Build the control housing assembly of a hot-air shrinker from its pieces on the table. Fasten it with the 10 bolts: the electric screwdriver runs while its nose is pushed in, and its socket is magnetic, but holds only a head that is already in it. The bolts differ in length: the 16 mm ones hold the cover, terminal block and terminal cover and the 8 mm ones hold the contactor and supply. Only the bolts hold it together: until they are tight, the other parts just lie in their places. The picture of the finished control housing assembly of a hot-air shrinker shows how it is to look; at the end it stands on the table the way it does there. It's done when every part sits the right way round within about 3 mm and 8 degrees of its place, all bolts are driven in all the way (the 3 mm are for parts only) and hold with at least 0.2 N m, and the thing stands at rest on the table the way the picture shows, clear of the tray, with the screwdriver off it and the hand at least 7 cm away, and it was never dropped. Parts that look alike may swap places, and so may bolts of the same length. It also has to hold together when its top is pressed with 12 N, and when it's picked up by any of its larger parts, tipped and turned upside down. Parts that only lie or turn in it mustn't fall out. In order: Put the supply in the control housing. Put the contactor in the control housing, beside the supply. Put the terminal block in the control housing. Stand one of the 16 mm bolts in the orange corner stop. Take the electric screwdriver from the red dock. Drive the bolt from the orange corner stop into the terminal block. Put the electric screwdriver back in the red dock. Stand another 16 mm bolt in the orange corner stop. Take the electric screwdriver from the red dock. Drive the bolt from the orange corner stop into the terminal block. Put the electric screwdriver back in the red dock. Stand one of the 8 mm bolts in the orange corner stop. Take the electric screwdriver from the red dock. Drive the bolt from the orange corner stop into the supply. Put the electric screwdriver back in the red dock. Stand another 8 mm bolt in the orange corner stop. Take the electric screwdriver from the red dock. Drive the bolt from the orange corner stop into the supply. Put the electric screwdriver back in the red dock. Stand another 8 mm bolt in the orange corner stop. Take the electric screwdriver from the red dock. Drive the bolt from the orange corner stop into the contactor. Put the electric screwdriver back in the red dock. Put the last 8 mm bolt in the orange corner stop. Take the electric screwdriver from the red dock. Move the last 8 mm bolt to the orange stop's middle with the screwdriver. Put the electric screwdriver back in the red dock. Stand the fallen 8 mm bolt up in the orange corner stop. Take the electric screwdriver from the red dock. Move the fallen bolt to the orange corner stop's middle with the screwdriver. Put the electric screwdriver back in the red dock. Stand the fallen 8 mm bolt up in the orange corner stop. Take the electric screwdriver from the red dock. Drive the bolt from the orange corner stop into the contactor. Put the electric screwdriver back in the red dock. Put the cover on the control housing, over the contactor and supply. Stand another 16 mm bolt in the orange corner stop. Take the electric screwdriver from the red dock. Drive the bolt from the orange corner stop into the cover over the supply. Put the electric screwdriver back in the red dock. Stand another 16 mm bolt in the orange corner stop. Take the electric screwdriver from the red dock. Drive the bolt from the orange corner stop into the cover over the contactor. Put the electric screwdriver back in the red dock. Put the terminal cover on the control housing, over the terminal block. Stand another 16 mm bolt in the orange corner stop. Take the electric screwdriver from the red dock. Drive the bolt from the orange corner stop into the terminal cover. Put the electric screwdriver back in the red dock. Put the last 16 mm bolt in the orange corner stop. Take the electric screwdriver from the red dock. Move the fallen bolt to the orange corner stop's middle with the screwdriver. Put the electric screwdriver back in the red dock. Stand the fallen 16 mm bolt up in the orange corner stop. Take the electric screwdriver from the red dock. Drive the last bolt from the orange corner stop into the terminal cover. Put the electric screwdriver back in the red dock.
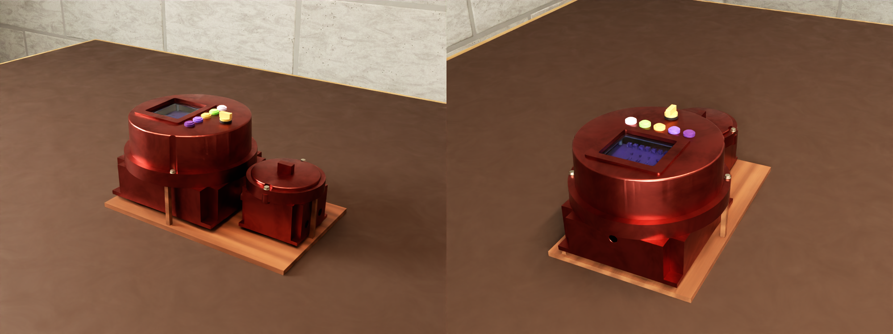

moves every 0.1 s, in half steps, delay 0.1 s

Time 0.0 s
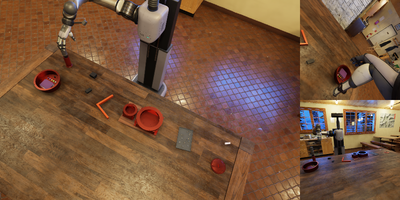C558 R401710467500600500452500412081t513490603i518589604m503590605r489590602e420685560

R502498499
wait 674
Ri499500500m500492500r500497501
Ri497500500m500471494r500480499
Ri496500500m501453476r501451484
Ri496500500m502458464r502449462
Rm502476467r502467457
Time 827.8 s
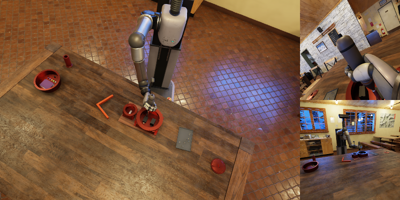C558 R534750388577512437438490422000t513540601i517547604m504547603r490546602e501680453

R496500486511500495500
R499500491508500497500
hold
hold
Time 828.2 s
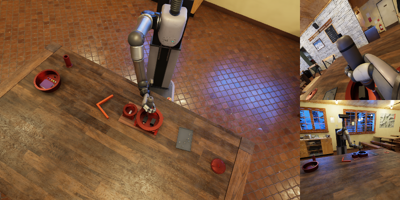C558 R532750385577514438437497422000t514540601i517547604m504547603r490546602e500679453

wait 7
R501496502
R502492503497500499500
R503492505496500500500
R505492508492500503500
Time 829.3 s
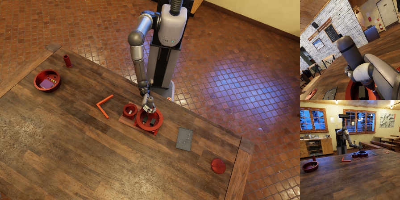C558 R532750385577514438437498422000t513540601i517547604m504547603r490546602e500678453

R507494512490500504500
R509494515492500505500
R509494515492500505500
R507494515492500505500
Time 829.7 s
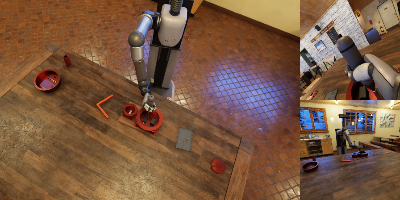C558 R533749387577513437437492422000t513540601i517547604m504547603r490546602e500679453

R507496515490500504500
R507496515490500504500
R508496514492500505500
R508496514492498505500
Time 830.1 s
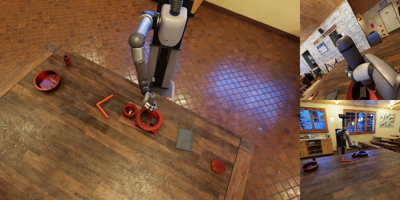C558 R534749389576511436438487423000t513540601i517547604m504547603r490546602e501680453

R507496515492498505500
R507496515492500505500
R507496515492500505500
R507494515492500505500
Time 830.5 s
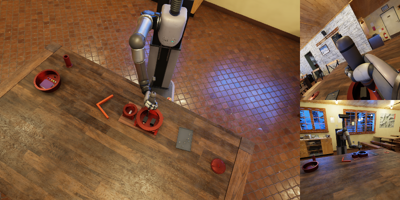C558 R535749391576509436438481424000t513540601i517547604m504547603r490546602e502682452

R505496511493500504500
Ri500493498
R502498503
hold
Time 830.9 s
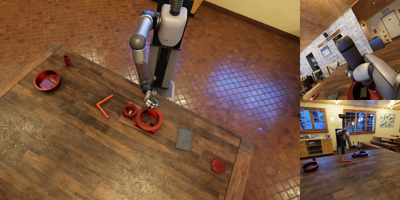C558 R536749392576508436439477424000t513540601i518547604m504547603r490546602e502683452

hold
hold
hold
hold
Rt503505498
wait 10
R503498501
R503500501t504505498
R503500501
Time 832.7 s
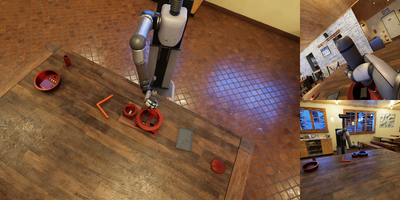C558 R536749392576508436439477425000t514540601i518547604m504547603r490546602e502683452

R503500501
R503502501
hold
R501502502
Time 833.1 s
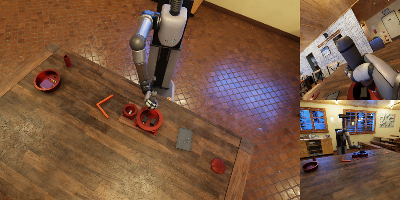C558 R536749392576508436439477425000t514539601i518547604m504547603r490546602e502684452

hold
R501500502
hold
hold
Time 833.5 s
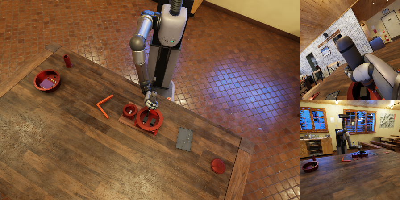C558 R536750392576508436439477425000t514539601i518547604m504547603r490546602e502684451

Ri499493497
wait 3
R500496500503500501500
R496496498505500497500
R493494493508500495500t503506498
R494494490511500495500
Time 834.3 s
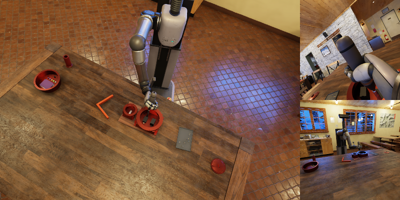C558 R536750391576508436438479424000t514539601i518546604m504547603r490546602e502684452

R494494487512500497500
R495496484514500496500
R495496484516500495500
R494498483516500495500
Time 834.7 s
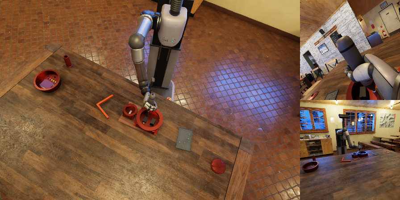C558 R534750389577510437438487423000t514539601i518546604m504547603r490546602e501682452

R494498483514500496500
R494498483513500494500
R494498487511500495500
R497498492508500497500
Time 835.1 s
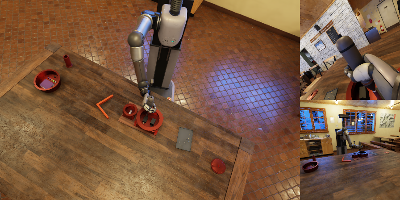C558 R533750385577513438438496422000t514539601i518546604m504547603r490546602e500680453

R500500496504500500500
hold
hold
Rt502506498
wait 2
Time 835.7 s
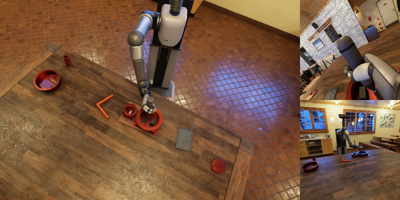C558 R532750384577514438438499422000t514539601i517547604m504547603r490546602e499679453

Ri499494498
Rt503510496i499492497m500499500
R501500502t504519489i499486493m500496498
R501502502t505521488i499484492m500495498
R501504502
Rt505518491i499483492
Ri496483491r500499500
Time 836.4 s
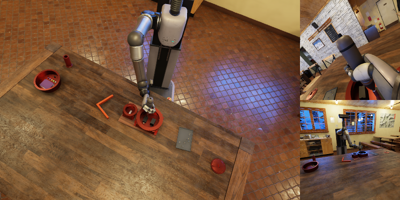C558 R532750384577514438438499422000t514543599i521546604m503543602r490546602e499679453

R503504501
Rt505517490m500498499r500495498
Ri498482491
hold
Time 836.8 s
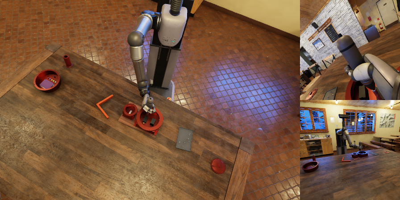C558 R532751384577514438438499422000t513543600i518546604m503543602r490543601e499679453

R500504500t505517490i498481490r500499500
hold
R501506502
hold
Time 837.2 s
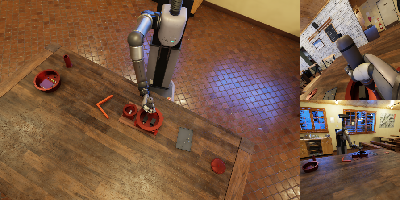C558 R532751384577514438438498422000t513544600i518546604m503543602r489542601e499679453

R501504502
hold
R501504502
R501506502r501500500
